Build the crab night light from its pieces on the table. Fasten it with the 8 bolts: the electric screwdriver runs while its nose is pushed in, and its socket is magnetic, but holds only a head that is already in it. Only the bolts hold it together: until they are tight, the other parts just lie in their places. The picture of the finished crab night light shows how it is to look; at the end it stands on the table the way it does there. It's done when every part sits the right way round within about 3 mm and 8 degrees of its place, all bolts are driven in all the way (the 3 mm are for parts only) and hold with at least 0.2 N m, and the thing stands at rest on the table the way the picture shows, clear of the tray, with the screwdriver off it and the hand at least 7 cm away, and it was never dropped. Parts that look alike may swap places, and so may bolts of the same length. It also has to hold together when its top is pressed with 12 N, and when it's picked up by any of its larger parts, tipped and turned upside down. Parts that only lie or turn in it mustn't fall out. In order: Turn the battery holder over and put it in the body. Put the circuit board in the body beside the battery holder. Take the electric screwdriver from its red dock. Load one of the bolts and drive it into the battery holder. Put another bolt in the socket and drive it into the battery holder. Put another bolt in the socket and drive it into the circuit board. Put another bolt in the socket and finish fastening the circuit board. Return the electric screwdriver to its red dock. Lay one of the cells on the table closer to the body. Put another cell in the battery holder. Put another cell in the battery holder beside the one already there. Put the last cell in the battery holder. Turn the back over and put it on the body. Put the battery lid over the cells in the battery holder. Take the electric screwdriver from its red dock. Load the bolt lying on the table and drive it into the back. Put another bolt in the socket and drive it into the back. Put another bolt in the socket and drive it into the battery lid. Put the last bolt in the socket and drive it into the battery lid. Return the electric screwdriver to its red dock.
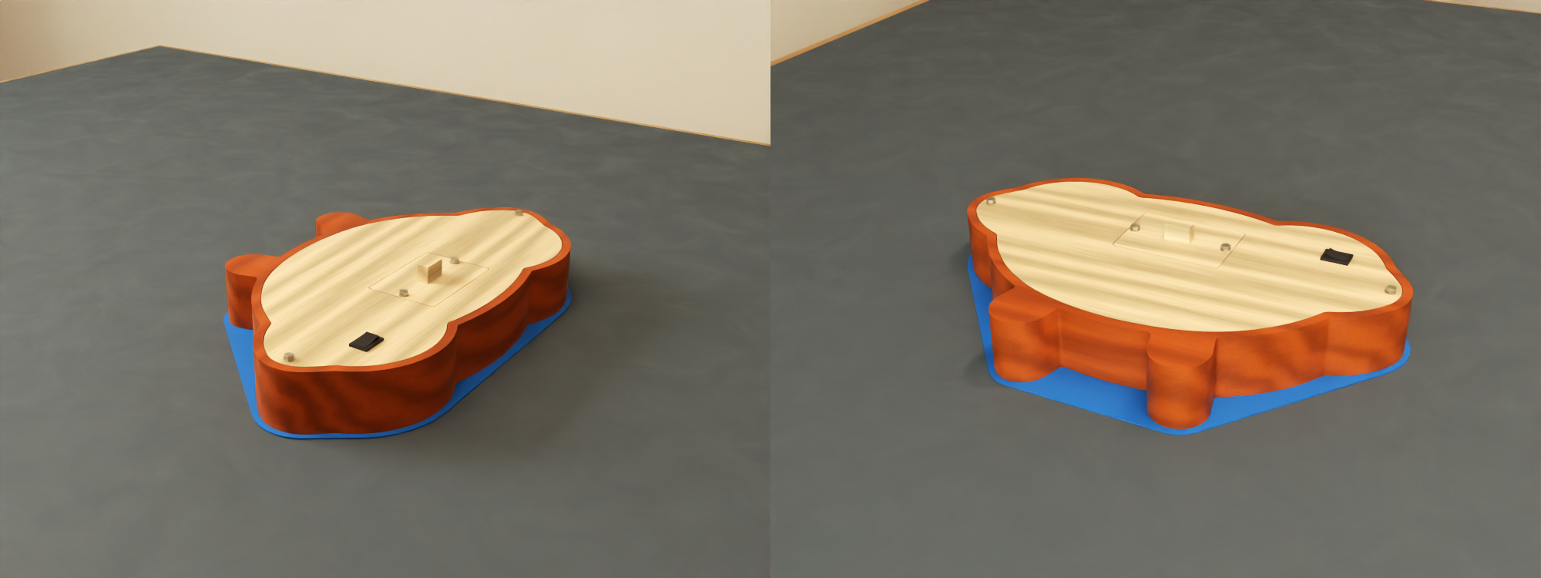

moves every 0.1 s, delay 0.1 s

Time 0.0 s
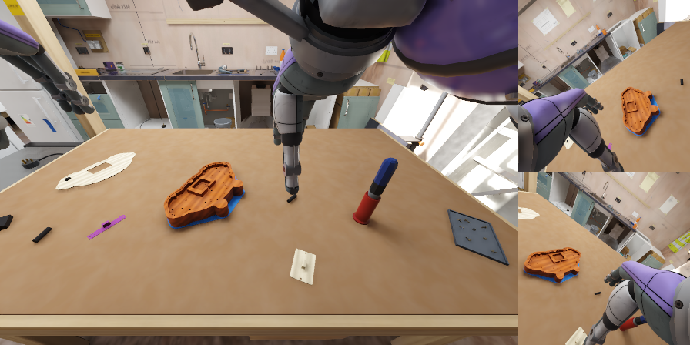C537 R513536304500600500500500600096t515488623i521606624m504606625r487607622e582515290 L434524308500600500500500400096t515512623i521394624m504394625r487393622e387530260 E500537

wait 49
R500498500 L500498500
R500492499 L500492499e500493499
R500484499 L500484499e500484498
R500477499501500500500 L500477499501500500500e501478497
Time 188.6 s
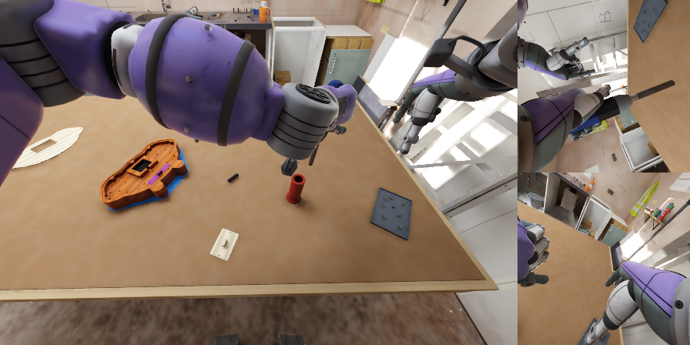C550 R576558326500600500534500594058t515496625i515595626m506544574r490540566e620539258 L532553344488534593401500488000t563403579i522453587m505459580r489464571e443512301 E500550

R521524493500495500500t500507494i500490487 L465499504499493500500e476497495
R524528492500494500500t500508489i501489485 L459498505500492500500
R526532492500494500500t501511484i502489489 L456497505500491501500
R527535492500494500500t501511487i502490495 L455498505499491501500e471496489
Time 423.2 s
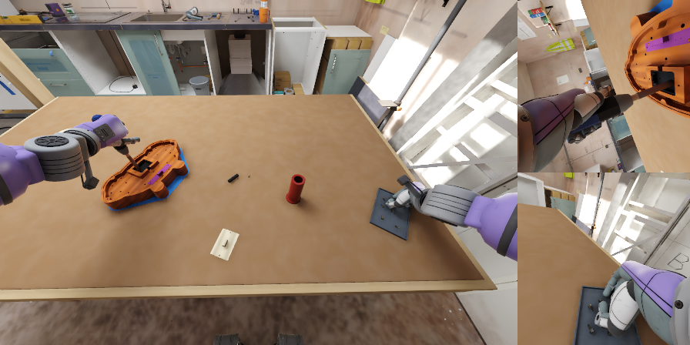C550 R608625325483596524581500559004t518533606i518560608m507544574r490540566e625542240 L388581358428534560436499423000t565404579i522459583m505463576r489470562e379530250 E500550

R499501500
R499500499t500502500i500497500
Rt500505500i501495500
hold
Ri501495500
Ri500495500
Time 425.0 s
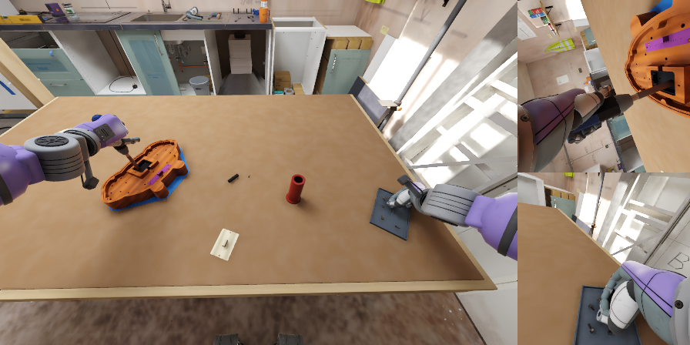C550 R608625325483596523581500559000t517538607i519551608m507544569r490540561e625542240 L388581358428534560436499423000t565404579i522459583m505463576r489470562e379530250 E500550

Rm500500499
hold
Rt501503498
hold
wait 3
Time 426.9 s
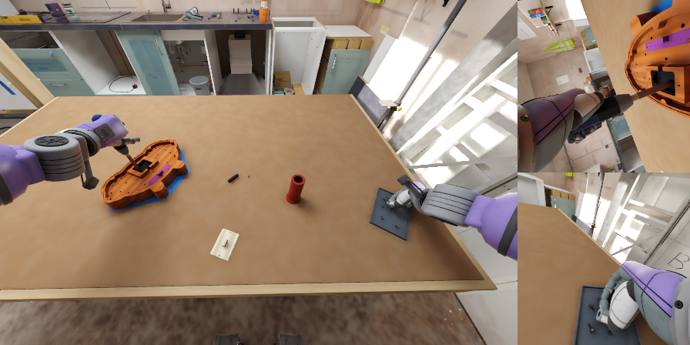C550 R608625325483596523581500559000t518538606i519551608m507544567r490541560e625542240 L388581358428534560436499423000t565404579i522459583m505463576r489470562e379530250 E500550

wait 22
R500498500
R500496500
R500494500
R501492499500498500500
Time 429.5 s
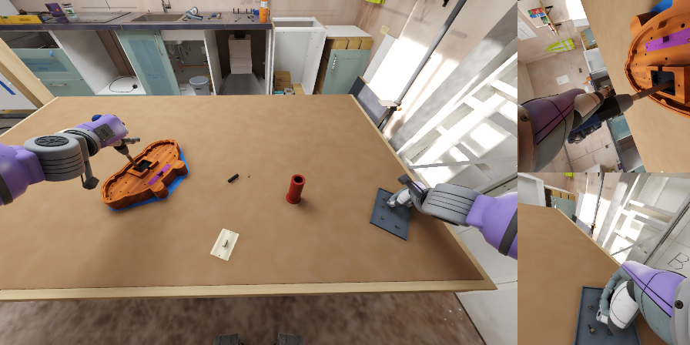C550 R608624325483596523581500559000t518539607i519551608m507544567r490541560e625542240 L388581358428534560436499423000t565404579i522459583m505463576r489470562e379530250 E500550

R503494496500493500500
R505497494500488500500
R505500492500485500500
R505500491500484500500
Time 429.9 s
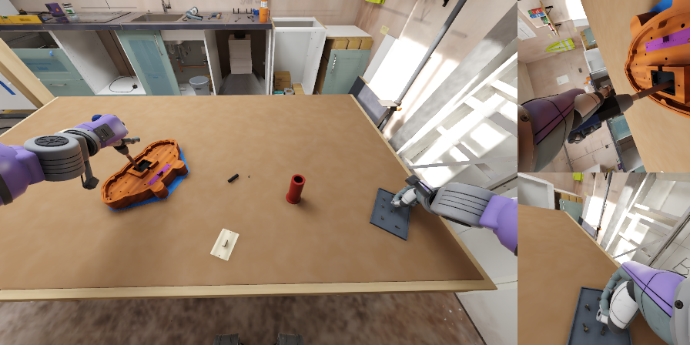C550 R609622324480596521575500567000t518539607i519551608m507544567r490541560e626539236 L388581358428534560436499423000t565404579i522459583m505463576r489470562e379530250 E500550

R505501490500483500500t501503498
R505501491500482500500
R505500492500483500500
R505500492500485501500
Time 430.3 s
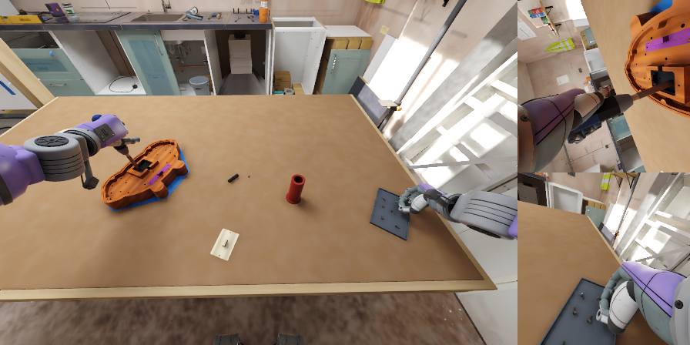C550 R611622320477596517558500581000t518539606i519551608m507544567r490541560e627534231 L388581358428534560436499423000t565404579i522459583m505463576r489470562e379530250 E500550

R503503494500490501500
R502506497500495500500t500503499
R501507499500498500500
R500506500
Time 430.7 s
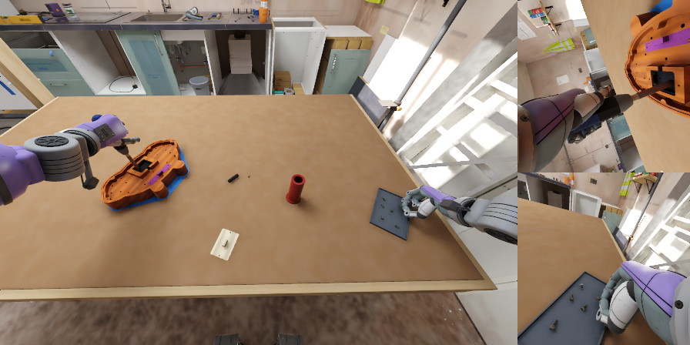C550 R612623317473596512542500591000t518539606i519551608m507544567r490541560e627533230 L388581358428534560436499423000t565404579i522459583m505463576r489470562e379530250 E500550

hold
R500501499
hold
R500500500
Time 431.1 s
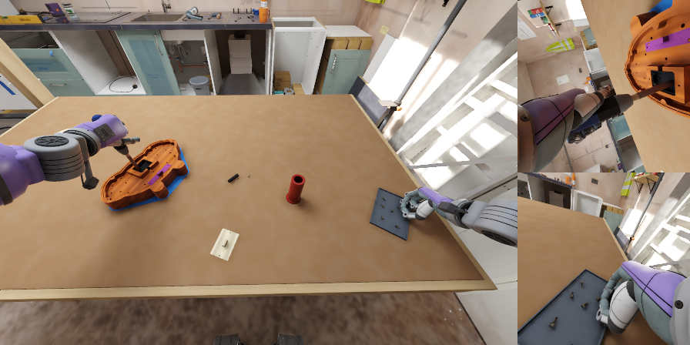C550 R612625317473596512541500591000t518539607i519551608m507544567r490541560e627534230 L388581358428534560436499423000t565404579i522459583m505463576r489470562e379530250 E500550

hold
hold
hold
hold
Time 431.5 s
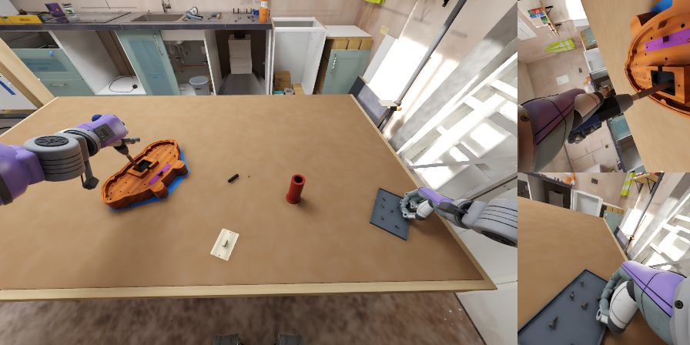C550 R612625317473596512541500591000t518539607i519551608m507544567r490541560e627534230 L388581358428534560436499423000t565404579i522459583m505463576r489470562e379530250 E500550

Rt500502499i500498499
Rt500501500i500499500
Rt500499500i500501500
Rt500494500i499507500m500500502r500499502
Rt500494501i499509500m500500505r500499504
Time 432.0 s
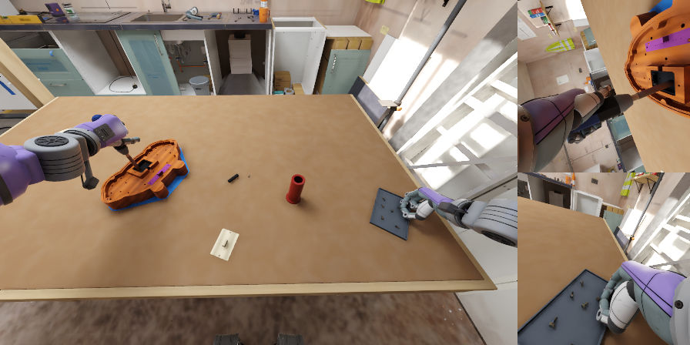C550 R612625317473596512541500591000t518539607i519551609m507544567r490541560e627534230 L388581358428534560436499423000t565404579i522459583m505463576r489470562e379530250 E500550

Rt500496500i499507500m500500502r500499505
Rm500500502
Rm499500503
Rr500500501
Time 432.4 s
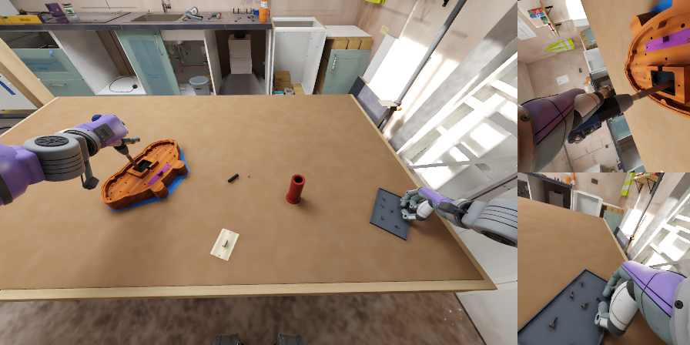C550 R612625317473596512541500591004t518533607i518560608m507544570r490540565e627534230 L388581358428534560436499423000t565404579i522459583m505463576r489470562e379530250 E500550

hold
hold
Ri500500499m500500501
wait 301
R500497500500499500500
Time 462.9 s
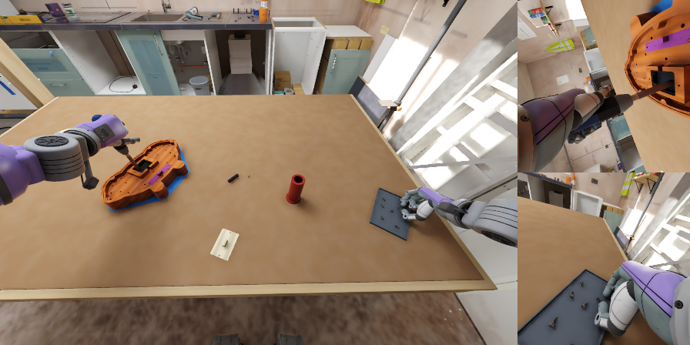C550 R612625317473596512541500591004t518533607i518560608m506543574r490540566e627534230 L388581358428534560436499423000t565404579i522459583m505463576r489470562e379530250 E500550

R500492500500498500500
R500492500501494500500
R500496500502488499500
R500499500502485499500
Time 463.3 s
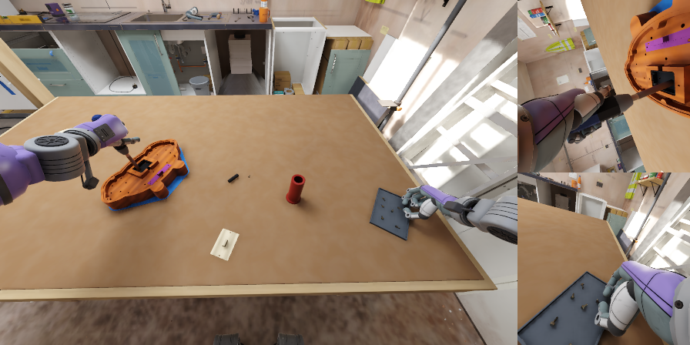C550 R612622317473596511534499594004t518533607i518560608m506543574r490540566e627532229 L388581358428534560436499423000t565404579i522459583m505463576r489470562e379530250 E500550

R499500500501486499500
R499500501502487499500
R499499501502487499500
R500499501502487498500
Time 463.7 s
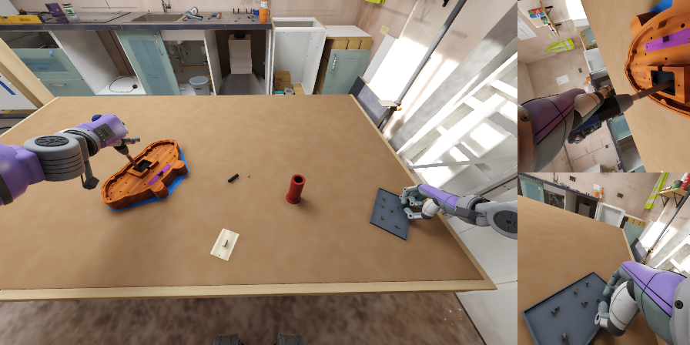C550 R612622318472596508514496599004t518533607i518560608m506543574r490540566e627533230 L388581358428534560436499423000t565404579i522459583m505463576r489470562e379530250 E500550

R500499501502486498500
R499499501502484499500
R498499501502482499500
R498499501502482499500
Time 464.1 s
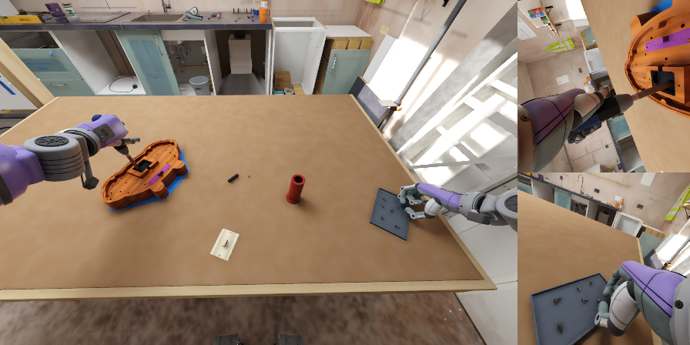C550 R612622318473596504492494599004t518533607i518560608m506543574r490540566e627534231 L388581358428534560436499423000t565404579i522459583m505463576r489470562e379530250 E500550

R499499501503482499500
R499500501503482499500
R499500501502482498500
R498500501502482498500
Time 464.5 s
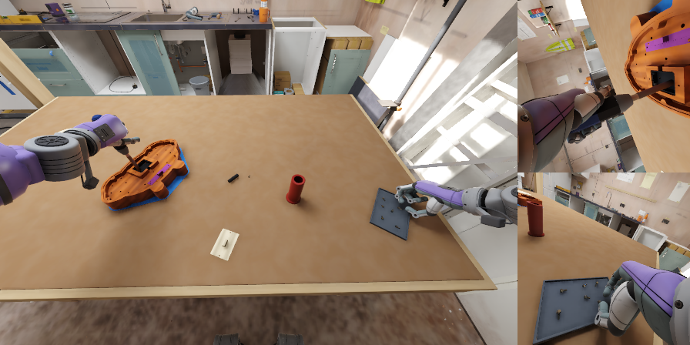C550 R611621318474597501468490594004t518533607i518560608m506543574r490540566e626537234 L388581358428534560436499423000t565404579i522459583m505463576r489470562e379530250 E500550

R498499501502482499500
R499499500502482499500
R499500500502482498500
R499499501502483498500e496506514
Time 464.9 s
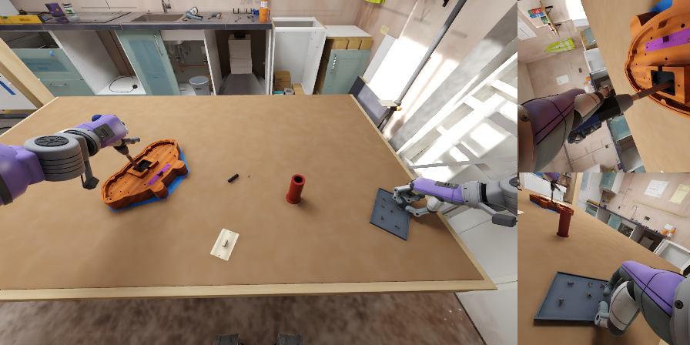C550 R610621318476597497444488582004t518533607i518560608m506543574r490540566e625541239 L388581358428534560436499423000t565404579i522459583m505463576r489470562e379530250 E500550

R499499501502482498500
R499499501502482499500
R498500501502482499500
R499499501502482498500
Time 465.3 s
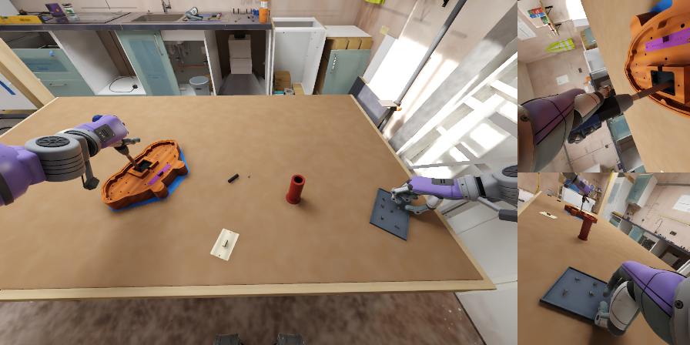C550 R613619318480598495422487561004t518533607i518560608m506543574r490540566e627543244 L391579358428534560436499423000t565404579i522459583m505463576r489470562e382528249 E500550

R499500500502482498500
R498500500502482499500
R498500501502483499500
R499499501502482498500
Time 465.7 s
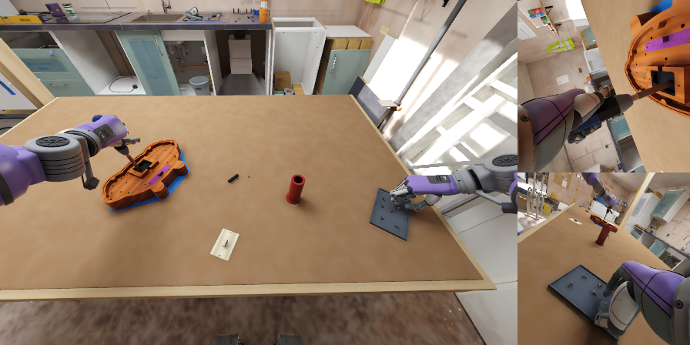C550 R612619318484598493408487537004t518533607i518560608m506543574r490540566e624546251 L391579358428534560436499423000t565404579i522459583m505463576r489470562e382528249 E500550

R499499501502483498500
R498499501502483498500
R498500500502482498500e492500517
R499499500502482499500
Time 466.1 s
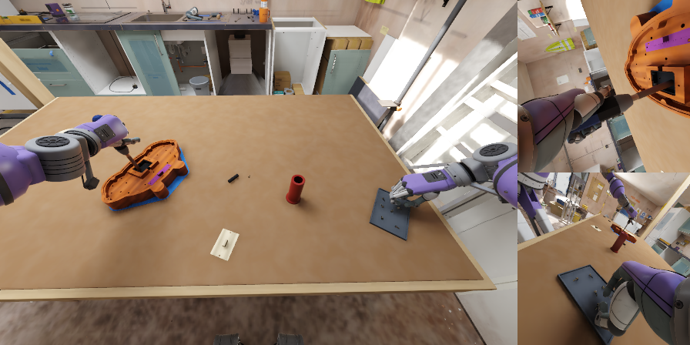C550 R612618318488599493401489510004t518533607i518560608m506543574r490540566e620549258 L391579358428534560436499423000t565404579i522459583m505463576r489470562e382528249 E500550

R499499501502483499500
R499499500502482498500
R499499500502482498500
R499500500502483498500
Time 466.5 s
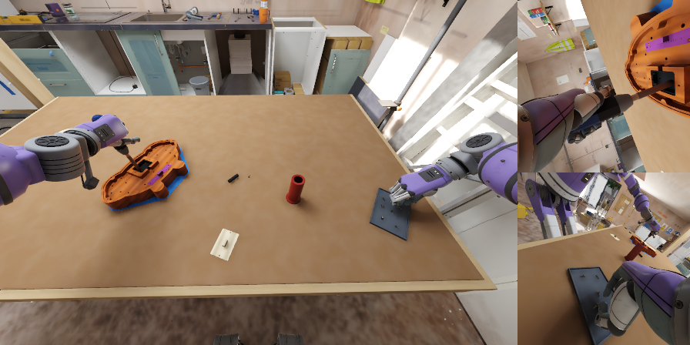C550 R608620319492599494402491483004t518533607i518560608m506543574r490540566e613551265 L388581358428534560436499423000t565404579i522459583m505463576r489470562e379530250 E500550

R498500501502482498500
R498500501502482498500
R498500500502482498500
R498499500502482498500
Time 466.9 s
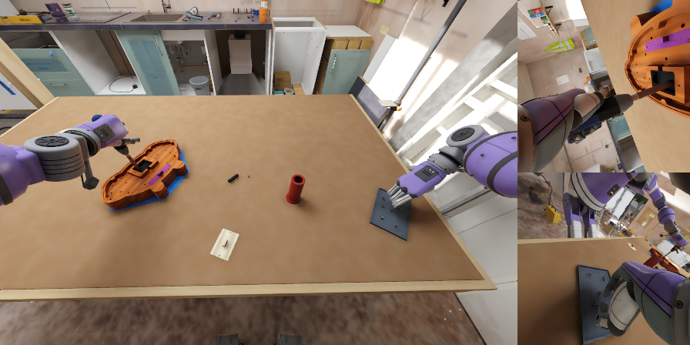C550 R608620319495600495408494460004t518533607i518560608m506543574r490540566e609551270 L388581358428534560436499423000t565404579i522459583m505463576r489470562e379530250 E500550

R499499500502482498500
R499500500502482499500
R499500500502483499500
R499499501502486498500e499495504
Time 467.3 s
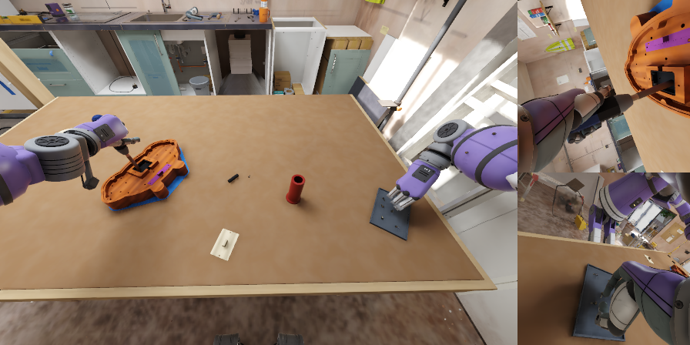C550 R607620319498600498424498435004t518533607i518560608m506543574r490540566e607550273 L388581358428534560436499423000t565404579i522459583m505463576r489470562e379530250 E500550

R499499500501490499500
R500500499500495500500
R500501500500498500500
hold
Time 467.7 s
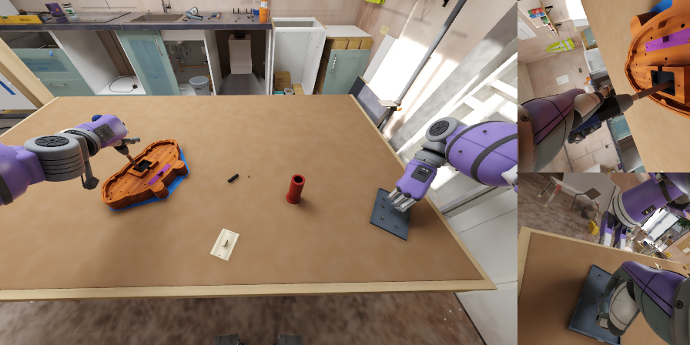C550 R607619319500600500433499425004t518533607i518560608m506543574r490540566e607549274 L388581358428534560436499423000t565404579i522459583m505463576r489470562e379530250 E500550

R500500500
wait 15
R501500499
R503503497500501500500
R506507494500502500500
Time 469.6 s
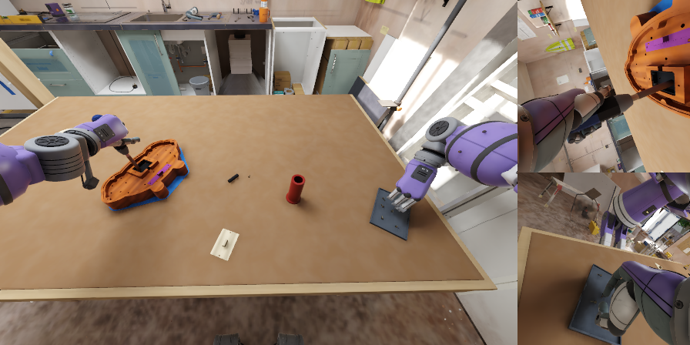C550 R607620319500600500433500425004t518533607i518560608m506543574r490540566e607549274 L388581358428534560436499423000t565404579i522459583m505463576r489470562e379530250 E500550

R506509495
R504508497500501500500
R501508498
R500507499
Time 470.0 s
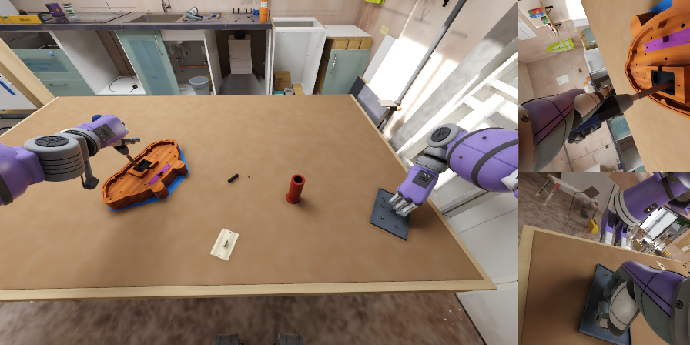C550 R609623317500600499432499427004t518533607i518560608m506543574r490540566e607551273 L388581358428534560436499423000t565404579i522459583m505463576r489470562e379530250 E500550

R500504500
hold
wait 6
R500501500
hold
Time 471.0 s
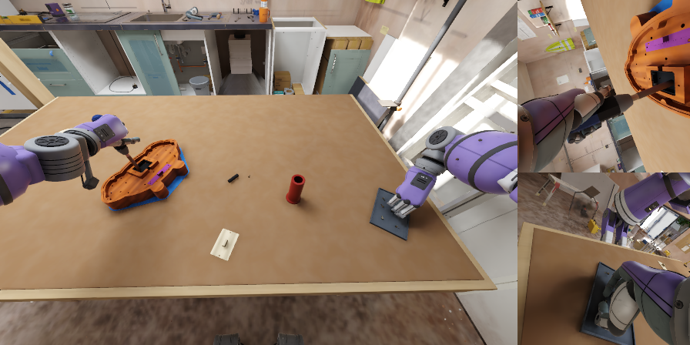C550 R609625317500600499432500427004t518533607i518560608m506543574r490540566e607552273 L388581358428534560436499423000t565404579i522459583m505463576r489470562e379530250 E500550

Rt500505500i500495500
hold
hold
Ri501495500
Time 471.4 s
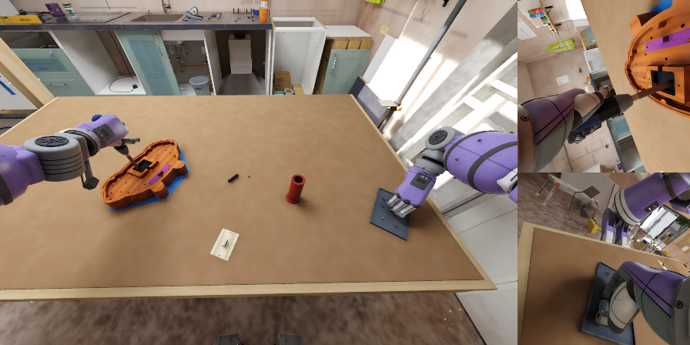C550 R609625317500600499432499427000t518537607i518557608m506543574r490540566e606552274 L388581358428534560436499423000t565404579i522459583m505463576r489470562e379530250 E500550

Rt500501500i501495500
Rt500501500
Rt500503500i500497500
Rt500504500
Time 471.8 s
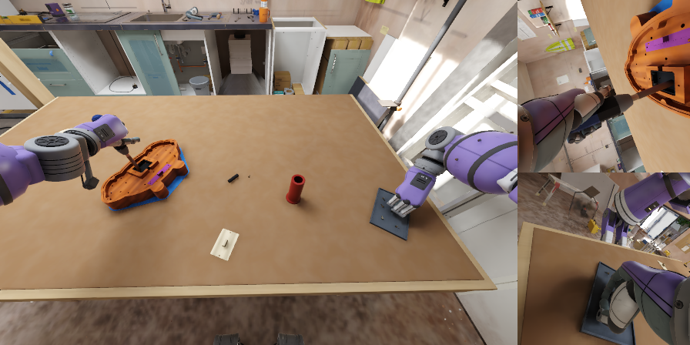C550 R609625317500600499432499427000t518539607i519552608m506543574r490540566e606552274 L388581358428534560436499423000t565404579i522459583m505463576r489470562e379530250 E500550

Rt500501499i500498499
Rt500501498i500497498m500500497r500500498
Rr500500497
Rt500503499i501496498m500500497
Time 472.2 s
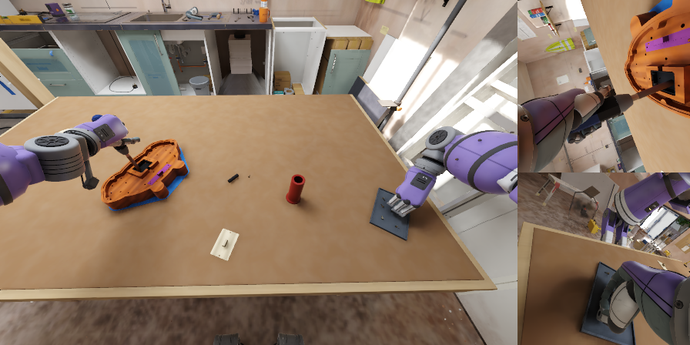C550 R609625317500600499432499427000t518539606i519552608m506543573r490540565e606552274 L388581358428534560436499423000t565404579i522459583m505463576r489470562e379530250 E500550

Rt500503499m500500497r500500497
Rm500500497
Rm500500497r500501498
Rr500501498
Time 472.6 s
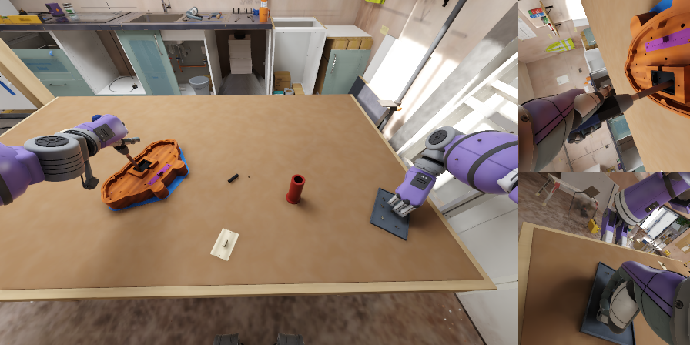C550 R609625317500600499432499427000t518539607i519552608m506543569r490540561e606552274 L388581358428534560436499423000t565404579i522459583m505463576r489470562e379530250 E500550

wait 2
Rm500501499
R500500500
R500499500
R500497500
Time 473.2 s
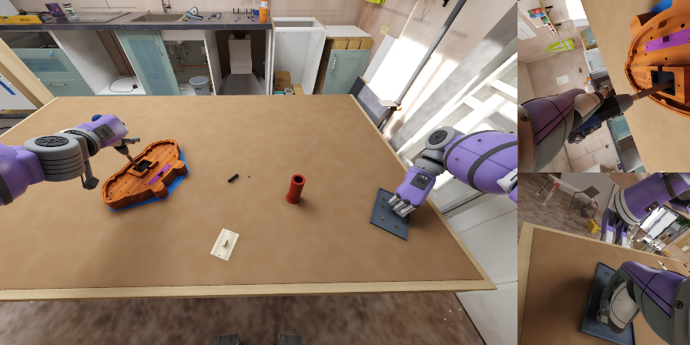C550 R609625317500600499432499427000t518539607i519552608m506544567r490541560e606552274 L388581358428534560436499423000t565404579i522459583m505463576r489470562e379530250 E500550

R501496500
R501496499
R500497499
hold
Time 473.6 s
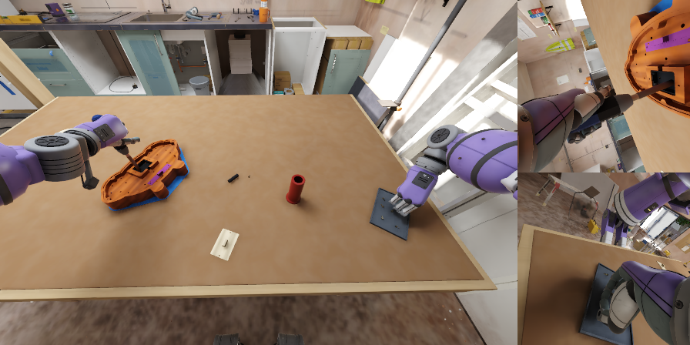C550 R609623317500600499432500427000t518539607i519552608m506544567r490541560e607551273 L388581358428534560436499423000t565404579i522459583m505463576r489470562e379530250 E500550

hold
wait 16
R500497500t501507497i501493495m500500501 L500500500
R500493500t501512494i502488492m500499500 L500502500
R498489501t502516491i503485489m500500498r500501498 L500503500
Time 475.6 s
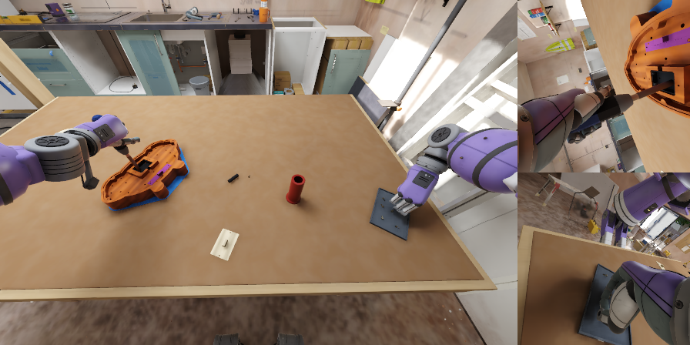C550 R609622317500600499432500427000t518539607i519552608m506544567r490541560e608551273 L388581358428534560436499423000t565404579i522459583m505463576r489470562e379530250 E500550

R494487501m500500497 L500503499
R487484501t502515490i503485488r500501497 L500503499
R480478503m500501498 L500504500
R474472505501500501500r500501498e507486495 L500505500
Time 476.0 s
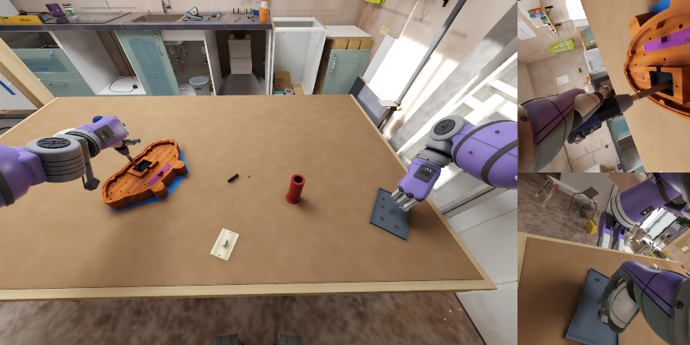C550 R605616318500600500432500427000t518540607i519552609m506544564r490542557e610548271 L388582358428534560436499423000t565404579i522459583m505463576r489470562e379530251 E500550

R470468504502501501500 L500506499
R467467504502501502500m500500499 L500506499i500501495
R467466504504502504500 Lr500497495
R469467503505502504500
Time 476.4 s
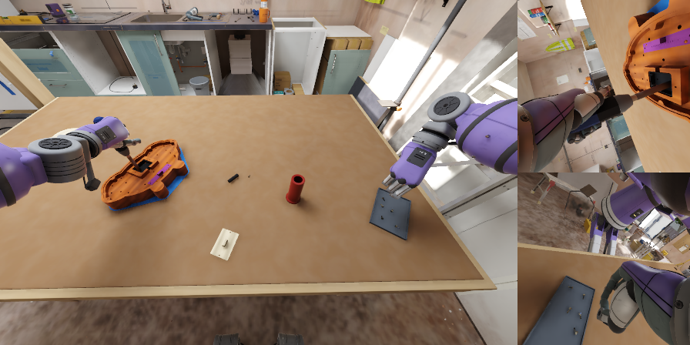C550 R591602320498600503431501428000t518540607i519552609m506545563r490543556e613543269 L388583359428534560436499423000t564404579i522460583m505463576r489470562e379531251 E500550

R471468502504502504500
R468468503504502505500 Li500500494
R468470503505502505500
R466475502505501504500e501492500
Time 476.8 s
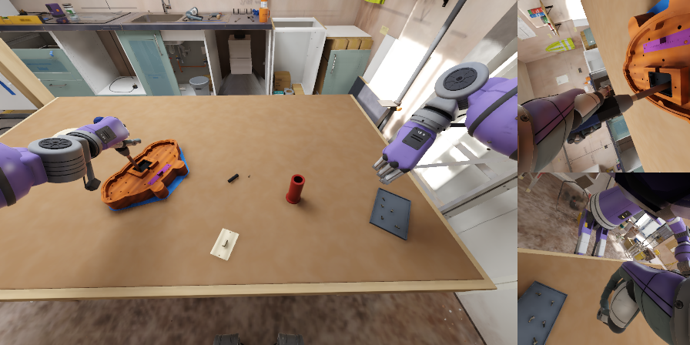C550 R579589321493599510429502430000t518540607i519552609m506545563r490543556e615539267 L388583359428534560436499423000t564404579i521460583m505464576r489470561e379531251 E500550

R463483502505501504500 L501505499m501499495
R459491503505502504500
R455497505505502504500
R454500505504501504500 L500505499r500497495
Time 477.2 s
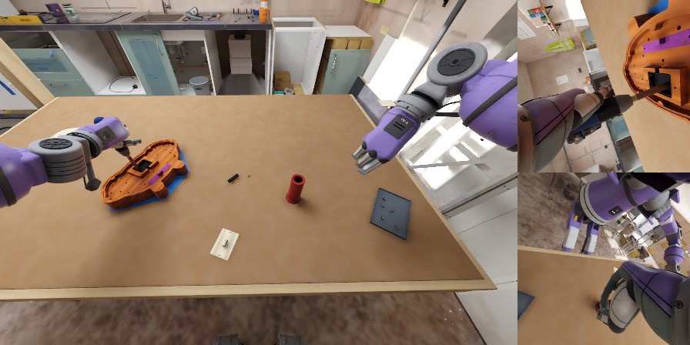C550 R561581322488598519427504432000t518540607i519552609m506545563r490543556e614537268 L388583359428534560436499423000t564404579i521460583m505464575r489470561e379531251 E500550

R456500505504501504500e491502512
R456500505505502504500 L500505500
R456500505505502504500
R456501505505502504500t502515491 Lm500499495
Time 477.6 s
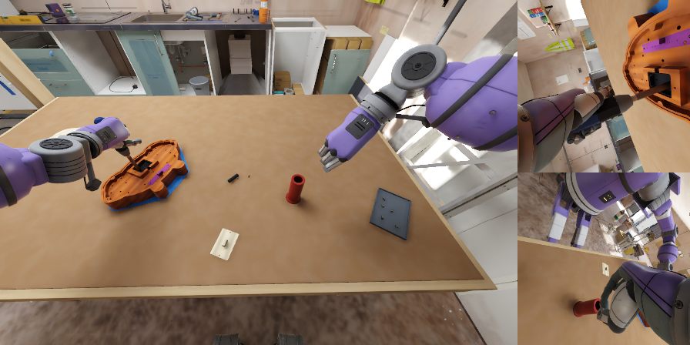C550 R541581324484595525425505434000t518540607i519552609m506545563r490543556e610539274 L388583359428534560436499423000t564404579i521460583m505464575r489471561e379531251 E500550

R455501505505501504500
R456501504506501505500e485503515
R455501504506502505500
R454500503507502505500
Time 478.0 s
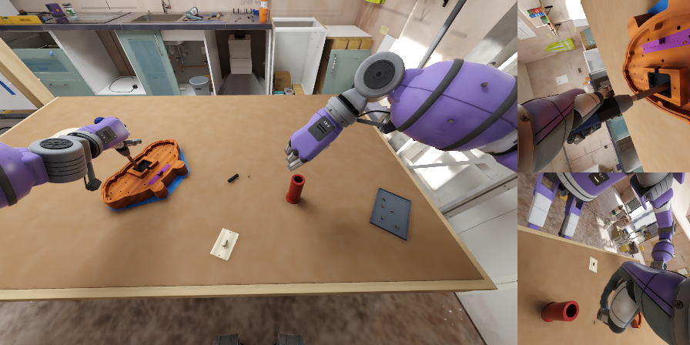C550 R521581327479592533423505436000t518540607i519552609m506545563r490543556e603541280 L388583359428534560436499423000t564404579i521460583m505464575r489471561e379531251 E500550

R454501503507502505500
R457501503507503505500e483504513
R461500503507502505500i503484487 L500505499
R469499503506501504500
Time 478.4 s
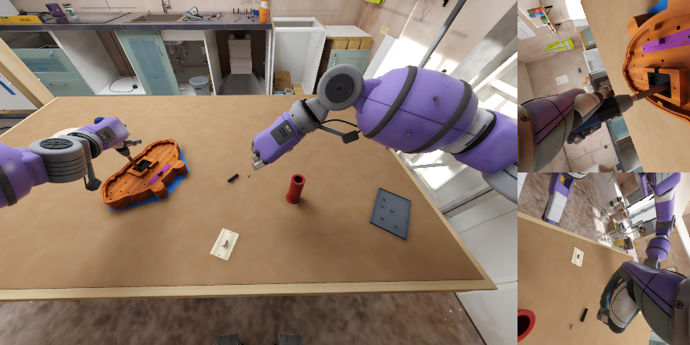C550 R502581328474587543421506439000t518540607i519552609m506545563r490543556e595543287 L388583359428534560436499423000t564404579i521460583m505464575r489471561e379531251 E500550

R478501502504501503500
R487501501502501502500
L500505499
R499500500
